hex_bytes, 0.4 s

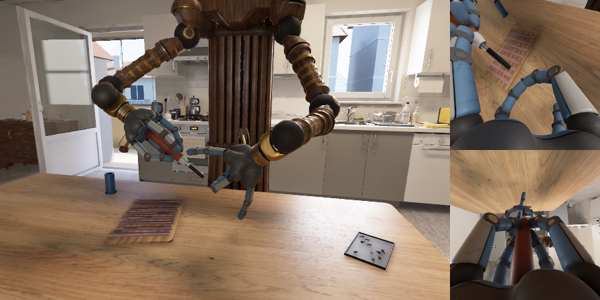R -156 167 778, 79 60 -16, 56 -60 57, 22, tips 0 -25 177, 20 -1 178, 1 17 178, -21 1 178. L -27 262 750, -64 61 47, 44 -21 87, 0, tips 0 7 162, 126 0 172, 0 -8 162, -126 0 172. Base. Camera 408, 0 20 98, 100 -1 0

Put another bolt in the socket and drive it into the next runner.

7FF8368107CE7CF810F7280080080080080080080080080080080080081D7EF82F800800800FFF800800800800800800800800800800800800800800800
